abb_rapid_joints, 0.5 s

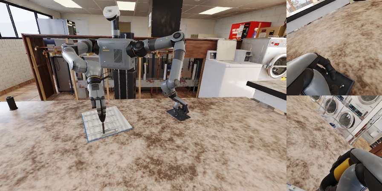R joints 86 14 -79 51 -104 45 -155, 639 184 920, 2 4 -100, 83 56 4, 27, tips 17 27 123, 26 70 124, 6 70 124, -14 42 56. L joints 36 109 -84 108 -131 53 -30, 325 581 781, 26 2 -97, 25 -97 5, 1, tips 17 -34 108, 25 -59 109, 6 -44 74, -13 -40 67. Torso joints 636. Base. Camera 1150 526 1245, -90 -23 -38, -26 97 2
T_ROB_R: MoveAbsJ [85.9,14.4,-79.3,50.5,-104.4,44.9,-154.6], vmax, fine, tool0;
T_ROB_R: g_MoveTo 26.6;
T_ROB_R: Set_thumb [16.5,26.8,123.0];
T_ROB_R: Set_index [25.6,70.2,124.4];
T_ROB_R: Set_middle [5.6,69.7,123.7];
T_ROB_R: Set_ring [-13.5,42.4,56.4];
T_ROB_L: MoveAbsJ [36.5,108.8,-83.6,108.4,-131.2,52.9,-30.1], vmax, fine, tool0;
T_ROB_L: g_MoveTo 1.1;
T_ROB_L: Set_thumb [17.5,-33.8,107.7];
T_ROB_L: Set_index [25.1,-59.3,108.8];
T_ROB_L: Set_middle [5.6,-43.5,74.4];
T_ROB_L: Set_ring [-13.1,-39.8,66.8];
Set_torso [636.5];
Set_base [0.0,0.0,0.0];

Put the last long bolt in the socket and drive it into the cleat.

T_ROB_R: MoveAbsJ [85.5,14.1,-79.6,50.3,-104.6,44.6,-154.7], vmax, fine, tool0;
T_ROB_R: g_MoveTo 11.3;
T_ROB_R: Set_thumb [21.4,59.8,110.0];
T_ROB_R: Set_index [25.6,53.2,120.4];
T_ROB_R: Set_middle [4.6,53.7,117.8];
T_ROB_R: Set_ring [-13.4,42.5,56.3];
T_ROB_L: MoveAbsJ [36.5,108.7,-83.6,108.2,-131.1,52.9,-30.2], vmax, fine, tool0;
T_ROB_L: g_MoveTo 0.9;
T_ROB_L: Set_thumb [17.7,-34.2,107.8];
T_ROB_L: Set_index [25.0,-59.0,108.9];
T_ROB_L: Set_middle [5.6,-43.6,74.3];
T_ROB_L: Set_ring [-13.3,-40.0,66.2];
